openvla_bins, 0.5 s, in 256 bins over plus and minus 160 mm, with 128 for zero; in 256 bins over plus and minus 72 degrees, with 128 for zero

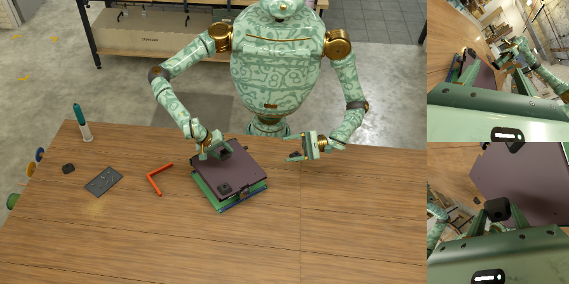R 45 46 1595, 60 45 66, -79 46 40, 51. L 286 28 1525, -98 16 -12, -16 -99 -4, 72. Base. Camera 1385, -3 -68 -73

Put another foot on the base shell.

67 128 162 104 71 135 96 128 128 128 128 128 128 167 128 128 128
